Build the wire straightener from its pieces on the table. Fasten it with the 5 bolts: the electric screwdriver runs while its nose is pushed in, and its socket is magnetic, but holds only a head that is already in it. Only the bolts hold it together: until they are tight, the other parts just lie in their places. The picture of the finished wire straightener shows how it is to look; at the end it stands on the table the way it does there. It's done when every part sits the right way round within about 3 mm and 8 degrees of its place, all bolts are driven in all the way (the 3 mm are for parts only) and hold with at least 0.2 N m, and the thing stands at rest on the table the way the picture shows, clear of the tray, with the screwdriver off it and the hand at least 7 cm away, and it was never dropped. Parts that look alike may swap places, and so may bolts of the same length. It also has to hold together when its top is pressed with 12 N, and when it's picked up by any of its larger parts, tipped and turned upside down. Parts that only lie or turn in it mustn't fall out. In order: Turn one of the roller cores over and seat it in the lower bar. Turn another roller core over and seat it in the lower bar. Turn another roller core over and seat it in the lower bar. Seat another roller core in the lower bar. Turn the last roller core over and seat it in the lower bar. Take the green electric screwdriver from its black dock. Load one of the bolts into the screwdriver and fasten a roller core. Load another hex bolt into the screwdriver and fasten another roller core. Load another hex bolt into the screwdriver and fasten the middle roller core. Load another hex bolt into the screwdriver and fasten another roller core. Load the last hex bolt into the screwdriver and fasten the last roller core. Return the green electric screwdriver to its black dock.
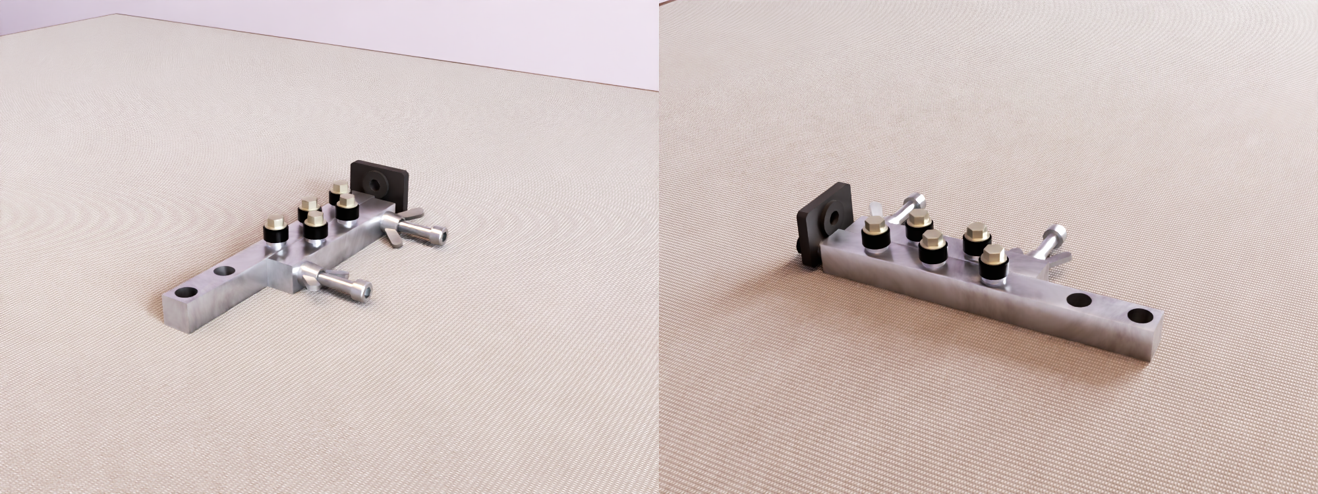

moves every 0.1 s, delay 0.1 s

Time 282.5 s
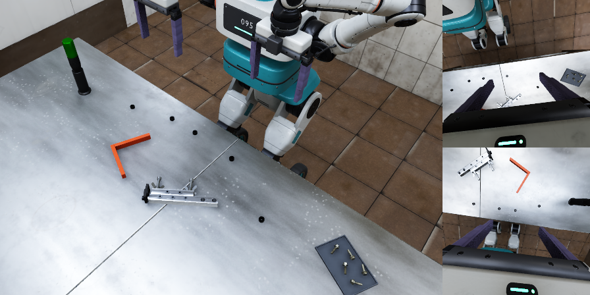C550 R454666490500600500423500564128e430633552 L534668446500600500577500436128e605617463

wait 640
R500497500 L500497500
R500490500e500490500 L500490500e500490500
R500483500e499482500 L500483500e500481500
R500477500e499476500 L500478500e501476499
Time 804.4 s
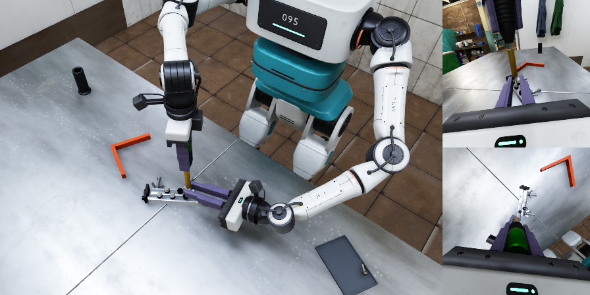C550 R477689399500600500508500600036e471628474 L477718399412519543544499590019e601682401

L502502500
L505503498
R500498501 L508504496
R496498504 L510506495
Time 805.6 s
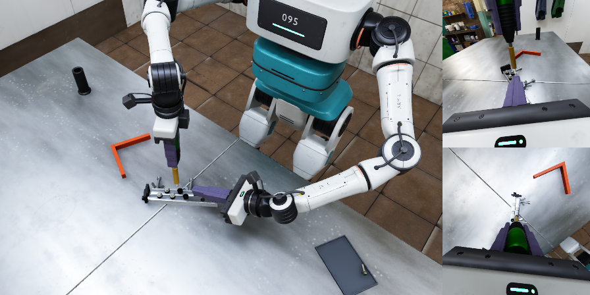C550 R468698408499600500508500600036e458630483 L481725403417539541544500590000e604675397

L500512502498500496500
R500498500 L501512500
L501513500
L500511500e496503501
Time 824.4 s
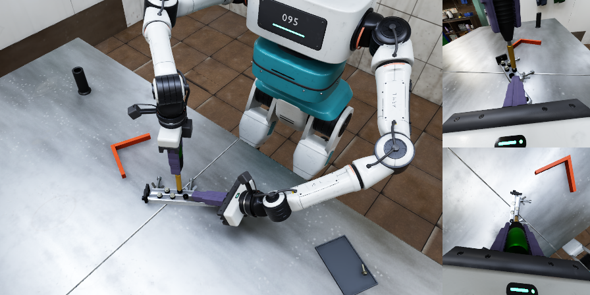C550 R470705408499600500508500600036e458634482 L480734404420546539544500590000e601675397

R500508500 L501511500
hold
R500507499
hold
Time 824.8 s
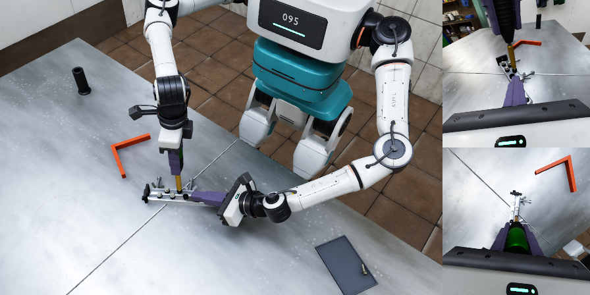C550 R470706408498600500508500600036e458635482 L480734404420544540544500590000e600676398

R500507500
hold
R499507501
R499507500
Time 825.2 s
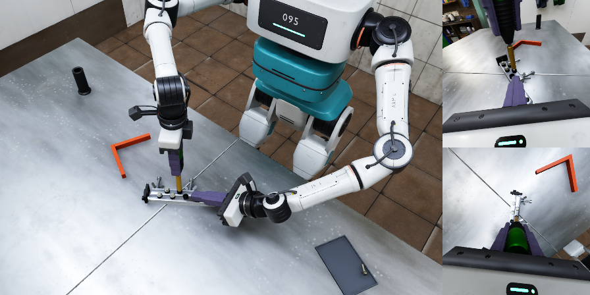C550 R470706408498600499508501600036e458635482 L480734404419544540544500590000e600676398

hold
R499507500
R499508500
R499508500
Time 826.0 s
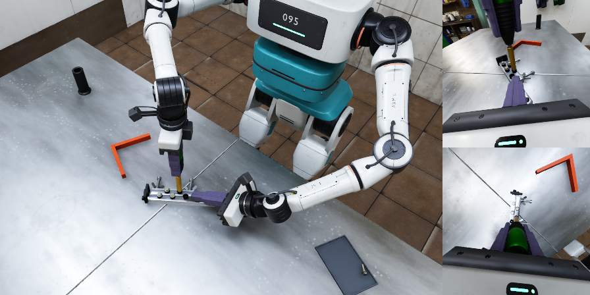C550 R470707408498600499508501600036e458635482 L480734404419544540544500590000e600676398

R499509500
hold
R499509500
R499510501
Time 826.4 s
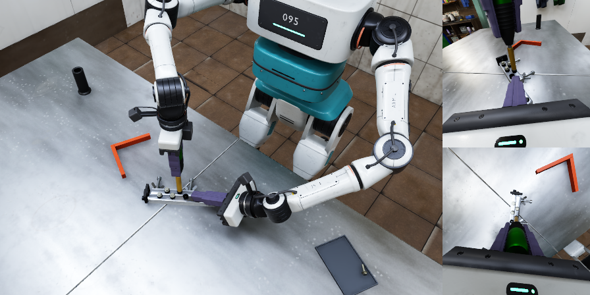C550 R470707408499600499508501600036e458635482 L480734404419544540544500590000e600676398

hold
hold
R499510500
hold
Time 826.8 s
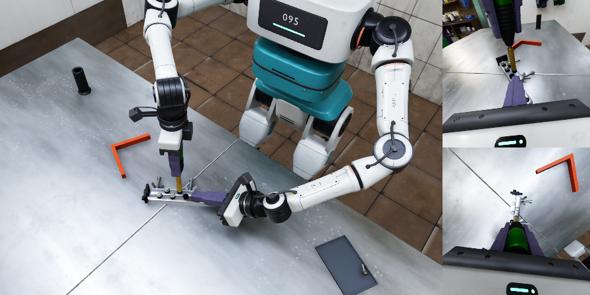C550 R470708408499600499508501600036e457636482 L480734404419544540544500590000e600676398

hold
hold
hold
hold
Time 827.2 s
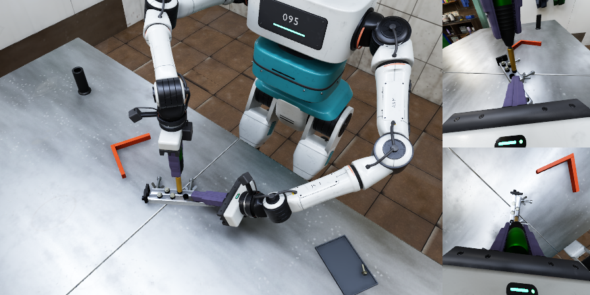C550 R470708408499600499507501600036e458636482 L480734404419544540544500590000e600676398

hold
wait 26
R499508501
R499504501
R499498501
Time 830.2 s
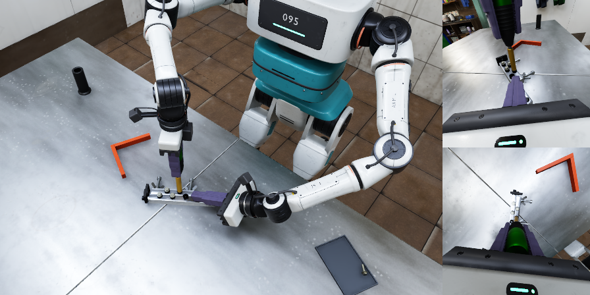C550 R470708408499600499508501600036e458636482 L480734404419544540544500590000e600676398

R499492501
R499491501
R499491500
hold
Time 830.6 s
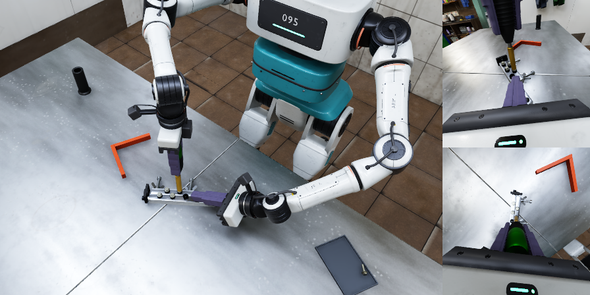C550 R469705408499600499508501600036e457634483 L479734404420544540544500590000e600676398

hold
hold
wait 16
R500499500
R500495499 L503503500
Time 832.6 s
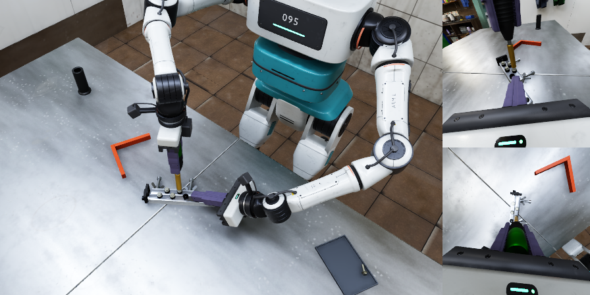C550 R469704408499600500508500600036e458634482 L480734404419544540544500590000e600676398

R499489499 L504494500499500497516
R500481500 L508485497498499496500
R501474501 L515479493497498493500
R504471498 L527487487494496487500
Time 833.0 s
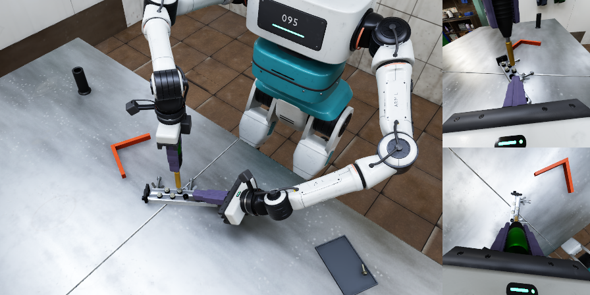C550 R469700408499600500508500600036e458632483 L481731403421547539544500590000e603672396

R508473493500499499500 L537497482492494481500
R515482485 L542502480491492476500
R520491479 L544503479491491473500e491428497
R517498482e525501482 L546502477491489472500e487437503
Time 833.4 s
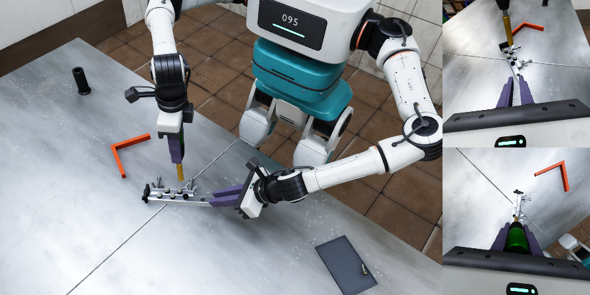C550 R473689405500600500507500600036e463628479 L496729396434570526535499594016e608649390

R510500488 L546501477492488471500e490457505
R504501495 L547501478494485471500e493476505
L546496478495483472500e494486503
L547497480498481474500e497499501
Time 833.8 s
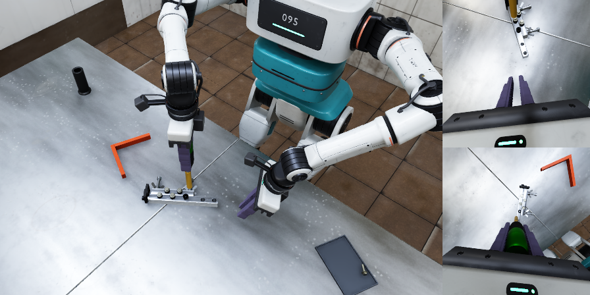C550 R478689399500600500507500600036e471628474 L516729386465593507516499599016e605629392

L545496481500479477500e499505499
L545497483502476480500
L544497484503473484500e504504499
L543497485503471488500e515509498
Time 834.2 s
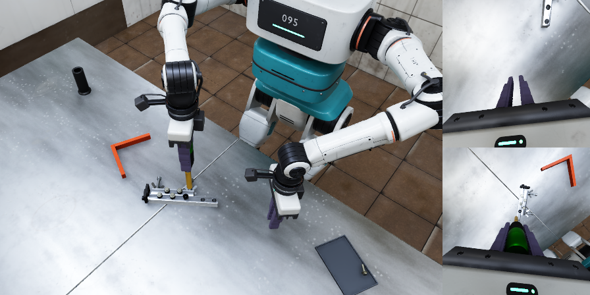C550 R478689399500600500507500600036e471628474 L537727378497600501483499599016e605629392

L543497484503470492500
L541496483502470495500
L539496483502469497500
L539495483501469498500e533508504
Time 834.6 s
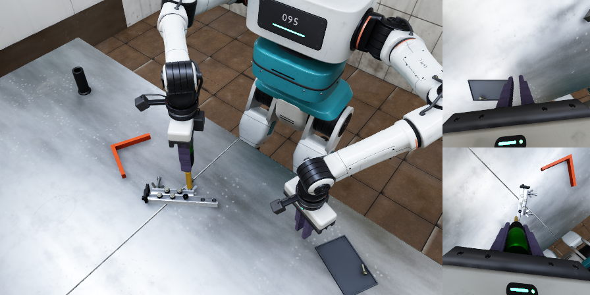C550 R478689399500600500507500600036e471628474 L555725371509599507441499581016e615631392

L539495484501469499500
L540496484500469499500
L539497482500469500500
L538502483500471500500
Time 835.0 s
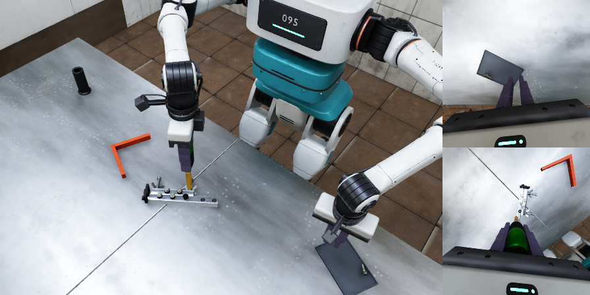C550 R478689399500600500507500600036e471628474 L573723364505599512410500544016e629633394

L536507485500474500500
L530515487500481499500e517513506
L523522490500488499500
L514522493500494499500
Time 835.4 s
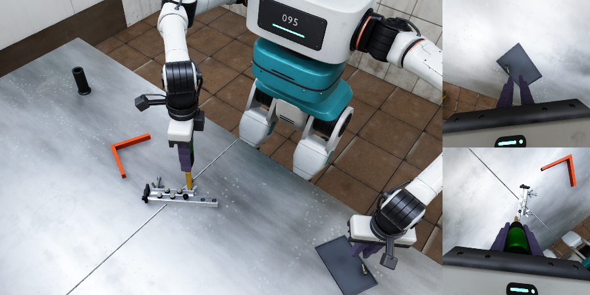C550 R478689399500600500507500600036e471628474 L588726357500599513400499507016e640637398

R500499500 L506517496499498500500
L501510498
hold
L500500500500500500500
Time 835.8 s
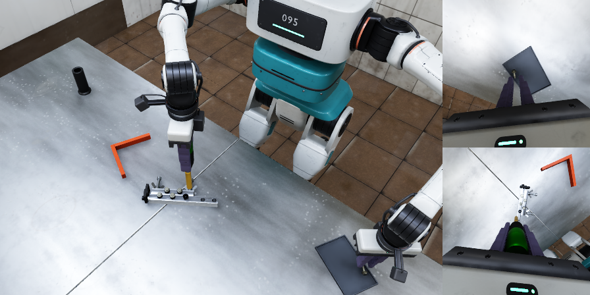C550 R478689399500600500507500600036e471628474 L592734355500599513400500502016e640641398

hold
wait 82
L500501501500500498500
L501504501499500495500
L502506501499499492500
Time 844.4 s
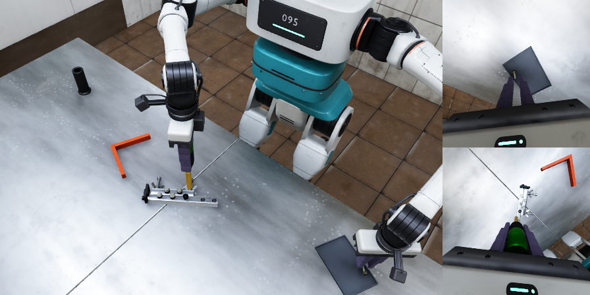C550 R478689399500600500507500600036e471628474 L592734355501599513400501502016e639641397

L503506501498499488500
L503506500498499489500
L501507500499500493500
L501507500499500496500
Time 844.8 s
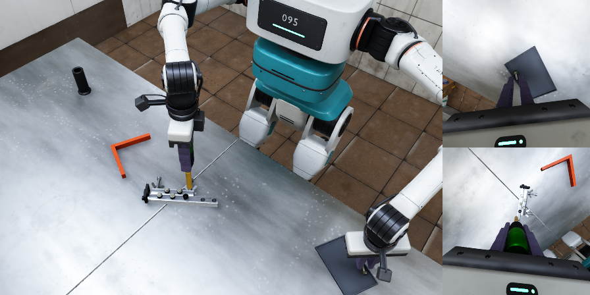C550 R478689399500600500507500600036e471628474 L593737355515598511401515500016e633640395

L500506500e498506499
L500504501500500500500
hold
hold
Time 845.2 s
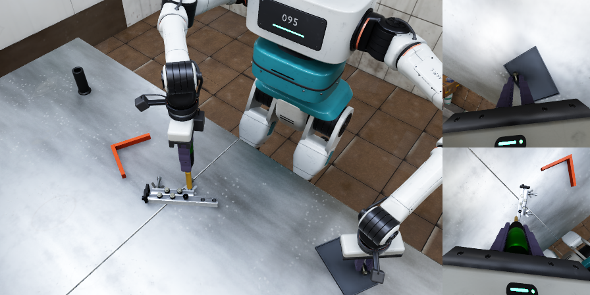C550 R478689399500600500507500600036e471628474 L593740355519598511402519500016e631642394

L500500500500500500484
hold
hold
hold
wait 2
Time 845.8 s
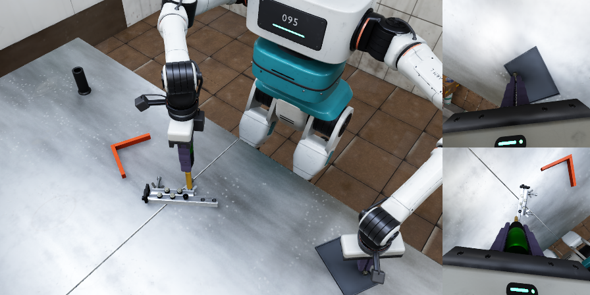C550 R478689399500600500507500600036e471628474 L593740355519598511402519500000e631642394

L499500500
L496500499
L494500498
L493500497
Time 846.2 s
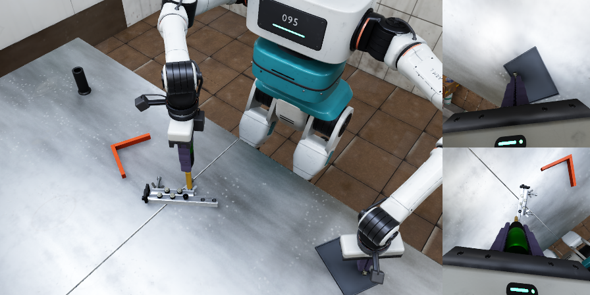C550 R478689399500600500507500600036e471628474 L592740355519598511402519500003e630642394

L493500497500500500512
hold
L498500500
hold
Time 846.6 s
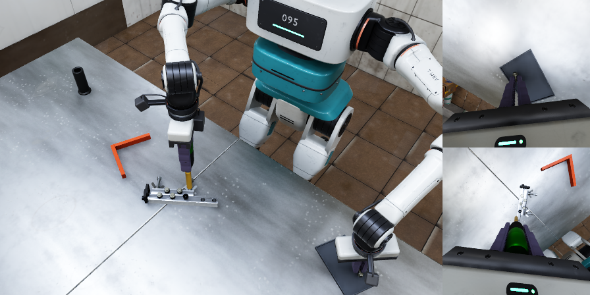C550 R478689399500600500507500600036e471628474 L589740354519598511402519500015e627643393

hold
hold
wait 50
L501500500500500502500
L501500499499500504500
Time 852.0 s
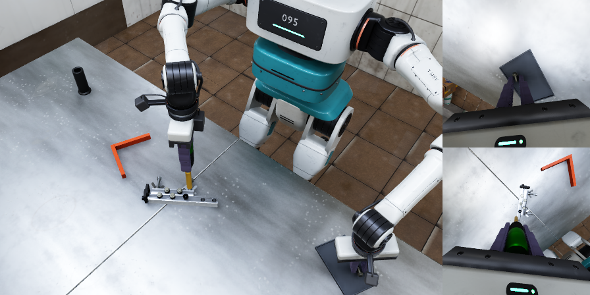C550 R478689399500600500507500600036e471628474 L589740354519598511402519500015e627643393

L500501499497501507500
L499501499496502510500
L499501499496502513500
L498501499496501515500
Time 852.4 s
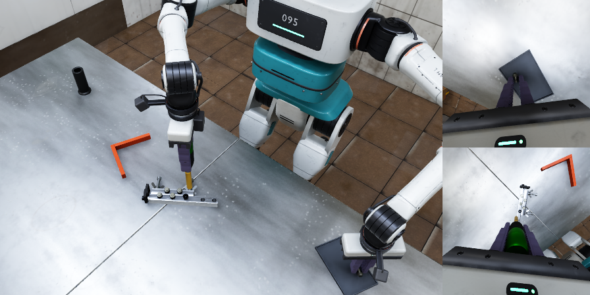C550 R478689399500600500507500600036e471628474 L589740354507600506400507501015e634643395

L498501499496501513500
L499501500497501509500
L500501500498501505500
L502501500
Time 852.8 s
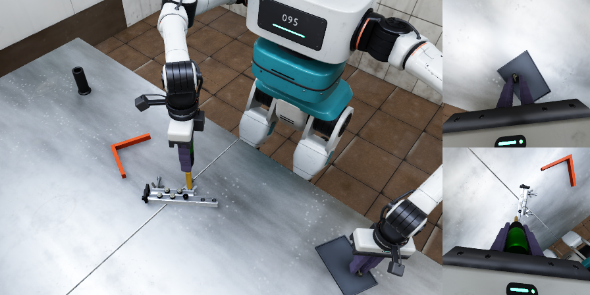C550 R478689399500600500507500600036e471628474 L589741353490599501401490503015e645644400

hold
L502502501
L502502501501500500485
hold
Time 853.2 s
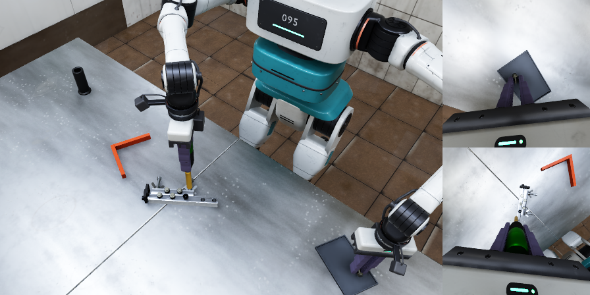C550 R478689399500600500507500600036e471628474 L589741353489599500401489503015e647644401

hold
hold
L498501501500500500500
hold
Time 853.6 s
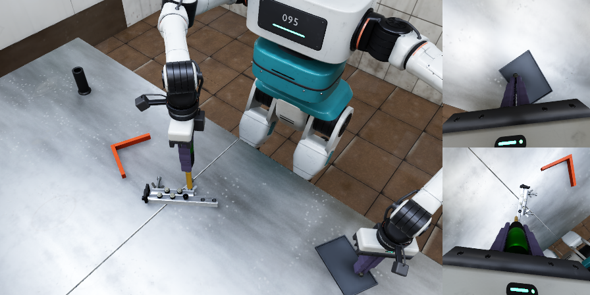C550 R478689399500600500507500600036e471628474 L590741353489599501401489503004e647644401

hold
hold
hold
hold
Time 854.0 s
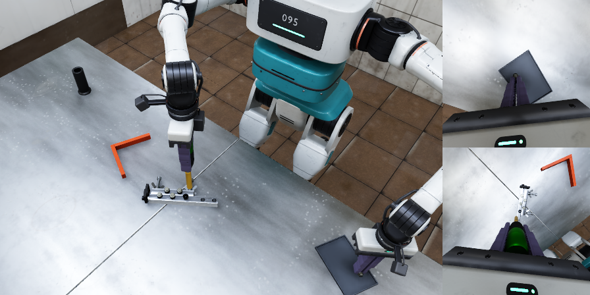C550 R478689399500600500507500600036e471628474 L590741353489599501401489503004e647644401

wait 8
L500497501
L500491501
L498480501500502500500
L495470503500505500500
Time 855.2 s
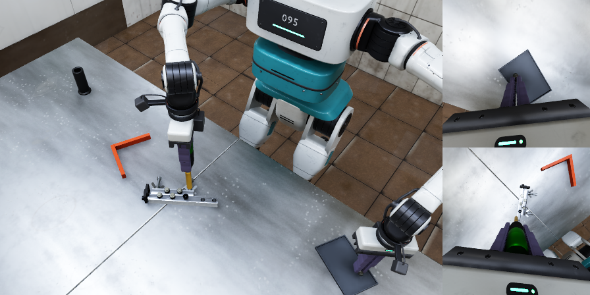C550 R478689399500600500507500600036e471628474 L589739354489599501401489503004e647644402

L487468507500510499500
L478473510499518499500
L469482512498524499500
L465492513497528500500
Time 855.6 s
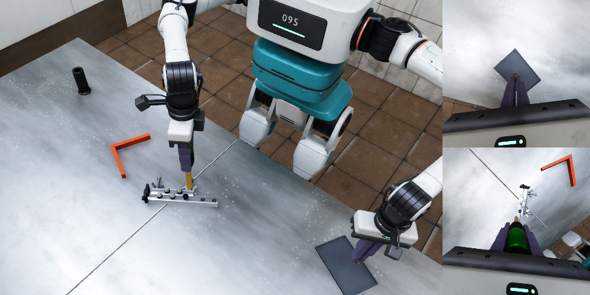C550 R478689399500600500507500600036e471628474 L585728356490599501402490515004e647641402

L463499514495530501500e481494491
L460502515493529503500
L459501514492528505500
L459501513491528507500
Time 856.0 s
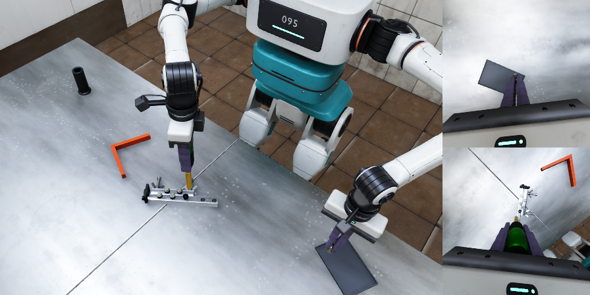C550 R478690399500600500507500600036e471629474 L567725362489599498420492560004e639639398

L458502513490527510500
L457502514490526513500
L456501515491525516500
L455500516492524518500
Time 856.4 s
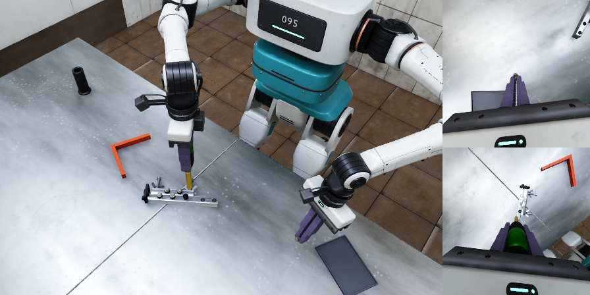C550 R478689399500600500507500600036e471629474 L551726367476597492448495585004e636640396

L455499517494523520500e500509499
L455499519495522521500
L457499519497521523500
L459499518499519523500
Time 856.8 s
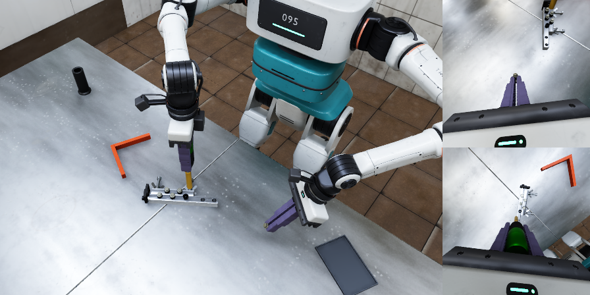C550 R478689399500600500507500600036e471628474 L529726376445584497488496599004e635645395

L460497516500518523500
L461497516501517523500
L461498516503516524500
L461497518506515525500
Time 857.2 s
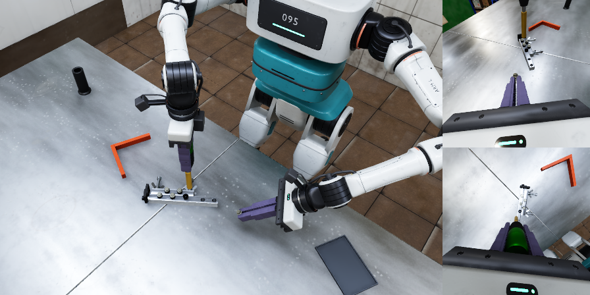C550 R478689399500600500507500600036e471628474 L511725384422561516518498598004e631659396

L461496520507514524500
L463495520506512521500
L465496518505509516500
L467499517503505510500
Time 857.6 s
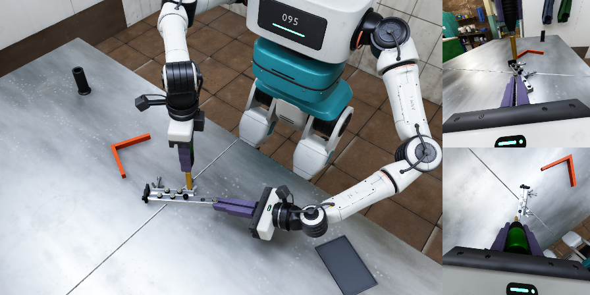C550 R478689399500600500507500600036e471628474 L494723392412528538540498592004e616682401

L470501515501503505500
L478501510500501501500
L487501506
hold
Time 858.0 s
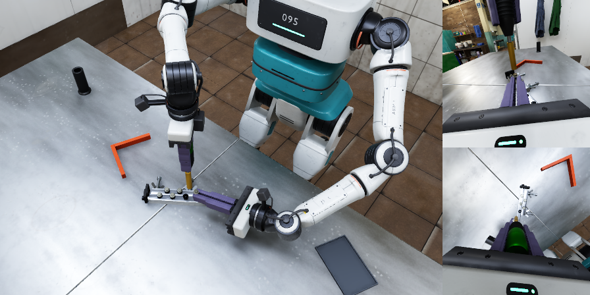C550 R478689399500600500507500600036e471628474 L481723398412518544545499589004e602687404

L499500501
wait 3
L500499500
hold
hold
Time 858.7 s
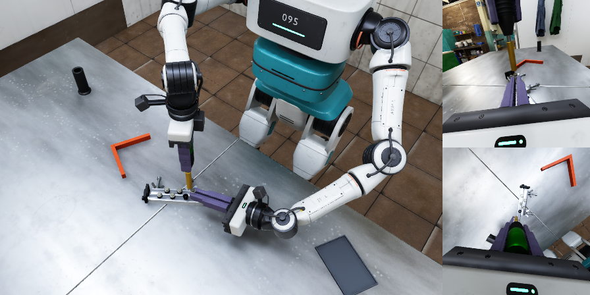C550 R478689399500600500507500600036e471628474 L479723399412519544545500589004e601687404

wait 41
L498499501
L494499503
L494497503
L497494501
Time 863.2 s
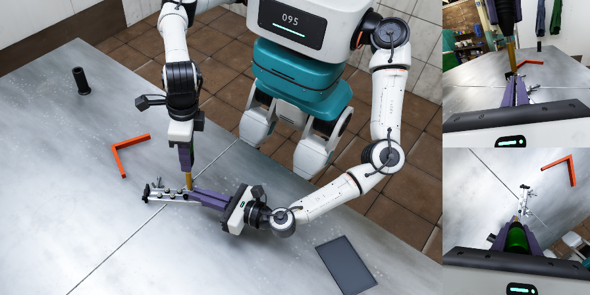C550 R478689399500600500507500600036e471628474 L478723399412519544545500589004e601687404

L499492500
L500492500
L500492500
L500491500
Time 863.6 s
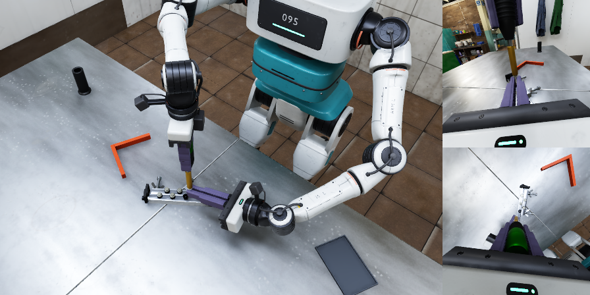C550 R478689399500600500507500600036e471628474 L477721399412520544544499590004e601686403

L499492501
L498494501
L500498499
L501497499
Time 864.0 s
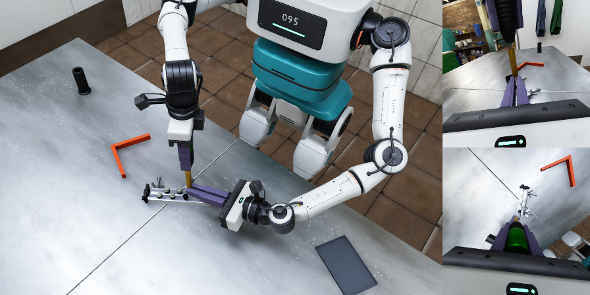C550 R478689399500600500507500600036e471628474 L477719399412520544545499590004e601686403

L502497500
L501497502
L500500501501500501500
L500502500
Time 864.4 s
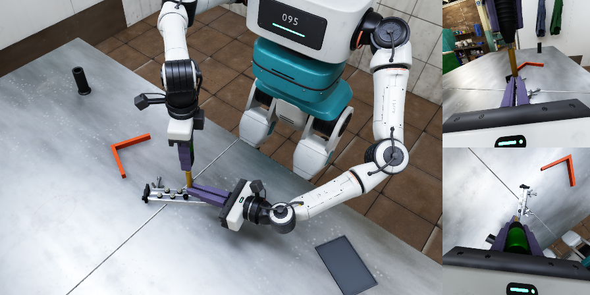C550 R478688399500600500507500600036e471628474 L478719400412519544544499590004e602686403

hold
hold
L500499500
hold
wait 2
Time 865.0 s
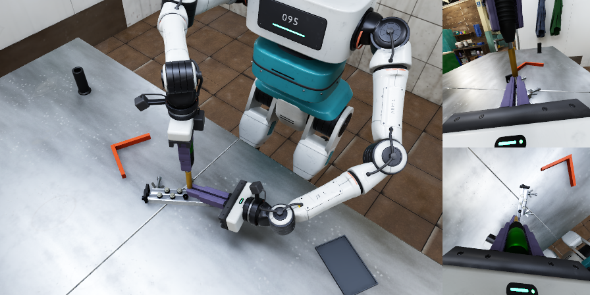C550 R478689399500600500507500600036e471628474 L477720399412519544545499590004e601686403

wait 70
L500499500500500500515
hold
hold
hold
hold
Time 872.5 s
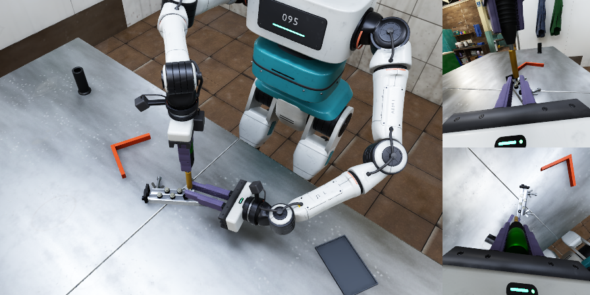C550 R478689399500600500507500600036e471628474 L477719399412519544544499590019e601686403

L504503499
L507504497
R497497502 L509505495
R493498504 L509506496500500500480
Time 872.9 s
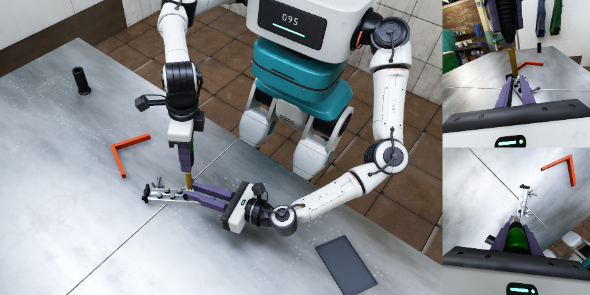C550 R478689399500600500507500600036e471628474 L479720398412519544545499590019e602686403

R489504507 L509505500499500499500
R487510509 L509504503498500497500
R490516507 L508504506497500494500e512489492
R495519504 L506505508496500491500
